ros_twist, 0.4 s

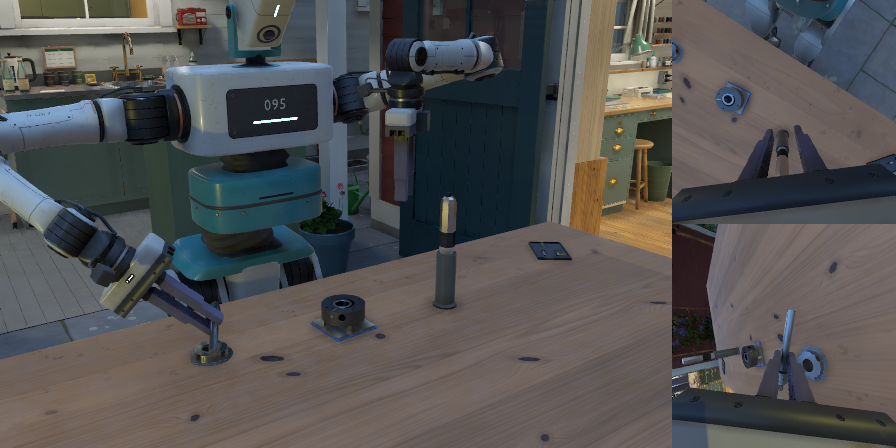R 390 -258 75, 26 71 -66, -34 -57 -75, 13. L 353 172 222, 0 0 -100, -62 78 0, 38. Base. Camera 1305 -593 540, -81 51 -30, 54 84 -1

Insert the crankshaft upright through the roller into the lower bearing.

right_twist: {linear: {x: 0.008, y: 0.094, z: 0.018}, angular: {x: 0.12, y: -0.99, z: 0.62}}
right_gripper: {position: 0.000}
left_twist: {linear: {x: 0.017, y: -0.180, z: 0.016}, angular: {x: -0.01, y: 0.00, z: -1.19}}
left_gripper: {position: 0.038}
cmd_vel: {linear: {x: 0.000, y: 0.000}, angular: {z: 0.000}}
